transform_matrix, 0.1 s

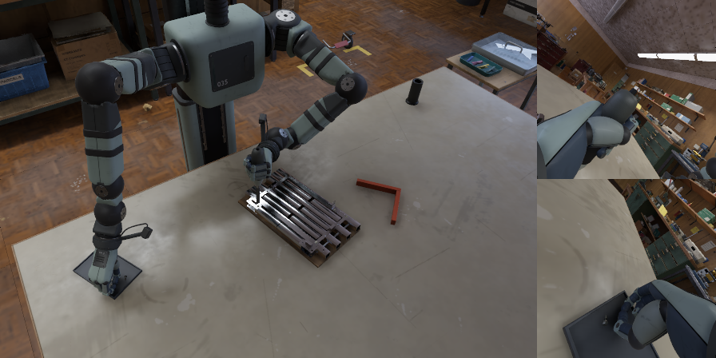R 438 -528 1, -1 0 -100, 69 -73 -1, 0, tips 15 33 90, 17 44 91, 5 36 60, -9 34 53. L 422 -147 193, 0 -99 12, -100 -1 -10, 0, tips 31 -55 85, 16 -28 62, 5 -27 61, -7 -24 57. Base. Camera 1101 -506 939, -59 38 -71, 54 84 1
right matrix: 0.726 0.687 -0.007 0.438 0.687 -0.726 0.002 -0.528 -0.003 -0.006 -1.000 0.001; gripper: 0.000; thumb: 0.015 0.033 0.090; index: 0.017 0.044 0.091; middle: 0.005 0.036 0.060; ring: -0.009 0.034 0.053
left matrix: -0.098 -0.995 0.001 0.422 0.116 -0.013 -0.993 -0.147 0.988 -0.097 0.117 0.193; gripper: 0.000; thumb: 0.031 -0.055 0.085; index: 0.016 -0.028 0.062; middle: 0.005 -0.027 0.061; ring: -0.007 -0.024 0.057
base: 0.000 0.000 0.000

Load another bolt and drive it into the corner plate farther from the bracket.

right matrix: 0.726 0.687 -0.006 0.438 0.687 -0.726 0.001 -0.528 -0.003 -0.005 -1.000 0.001; thumb: 0.015 0.036 0.088; index: 0.017 0.040 0.089; middle: 0.005 0.036 0.057; ring: -0.009 0.034 0.051
left matrix: -0.099 -0.995 0.001 0.421 0.112 -0.012 -0.994 -0.147 0.989 -0.098 0.113 0.193; thumb: 0.029 -0.061 0.081; index: 0.017 -0.037 0.044; middle: 0.005 -0.037 0.046; ring: -0.008 -0.036 0.045
